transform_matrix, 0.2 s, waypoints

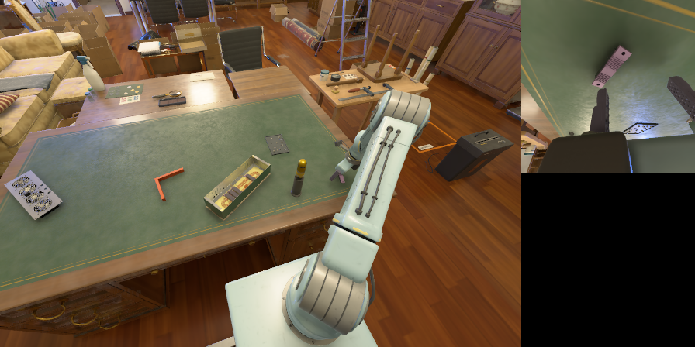R 505 -384 807, 20 10 -97, -43 90 1, 72. Base. Camera 14 161 1527, 62 -20 -76, -30 -95 0
matrix: -0.882 -0.426 0.201 0.505 -0.413 0.904 0.105 -0.384 -0.226 0.009 -0.974 0.807; gripper: 0.072
base: 0.000 0.000 0.000

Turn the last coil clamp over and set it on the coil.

matrix: -0.791 -0.611 -0.005 0.510 -0.611 0.791 0.005 -0.383 0.000 0.007 -1.000 0.811
